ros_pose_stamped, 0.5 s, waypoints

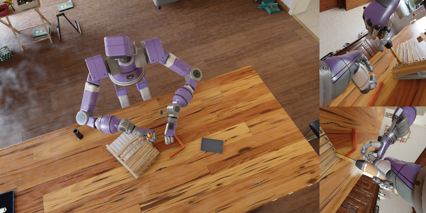R 588 -10 957, 92 15 -37, -19 98 -5, 0, tips 66 96 78, 21 32 75, 5 28 62, -11 27 52. L 556 85 866, 39 -22 -89, -77 45 -45, 2, tips 18 -34 106, 18 -60 107, 7 -43 74, -10 -40 66. Base. Camera 1224 -98 2397, -52 12 -84, 34 94 -7
right_pose: {position: {x: 0.5878, y: -0.0095, z: 0.9570}, orientation: {x: -0.091, y: 0.822, z: 0.032, w: 0.561}}
right_gripper: {position: 0.0000}
right_thumb: {thumb_x: 0.0659, thumb_y: 0.0957, thumb_z: 0.0784}
right_index: {index_x: 0.0213, index_y: 0.0315, index_z: 0.0751}
right_middle: {middle_x: 0.0050, middle_y: 0.0283, middle_z: 0.0620}
right_ring: {ring_x: -0.0114, ring_y: 0.0275, ring_z: 0.0524}
left_pose: {position: {x: 0.5557, y: 0.0847, z: 0.8663}, orientation: {x: -0.485, y: 0.843, z: -0.201, w: 0.118}}
left_gripper: {position: 0.0023}
left_thumb: {thumb_x: 0.0177, thumb_y: -0.0344, thumb_z: 0.1062}
left_index: {index_x: 0.0182, index_y: -0.0599, index_z: 0.1072}
left_middle: {middle_x: 0.0065, middle_y: -0.0434, middle_z: 0.0737}
left_ring: {ring_x: -0.0100, ring_y: -0.0402, ring_z: 0.0659}
base: {forward: 0.0000, left: 0.0000, turn_left: 0.000}

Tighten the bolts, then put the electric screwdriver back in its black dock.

right_pose: {position: {x: 0.5869, y: -0.0100, z: 0.9572}, orientation: {x: -0.090, y: 0.820, z: 0.030, w: 0.565}}
right_thumb: {thumb_x: 0.0644, thumb_y: 0.0955, thumb_z: 0.0799}
right_index: {index_x: 0.0209, index_y: 0.0315, index_z: 0.0694}
right_middle: {middle_x: 0.0057, middle_y: 0.0302, middle_z: 0.0591}
right_ring: {ring_x: -0.0115, ring_y: 0.0297, ring_z: 0.0502}
left_pose: {position: {x: 0.5559, y: 0.0847, z: 0.8658}, orientation: {x: -0.485, y: 0.843, z: -0.201, w: 0.118}}
left_gripper: {position: 0.0026}
left_thumb: {thumb_x: 0.0177, thumb_y: -0.0345, thumb_z: 0.1062}
left_index: {index_x: 0.0180, index_y: -0.0599, index_z: 0.1072}
left_middle: {middle_x: 0.0065, middle_y: -0.0435, middle_z: 0.0738}
left_ring: {ring_x: -0.0100, ring_y: -0.0401, ring_z: 0.0654}
base: {forward: 0.0000, left: 0.0001, turn_left: 0.000}
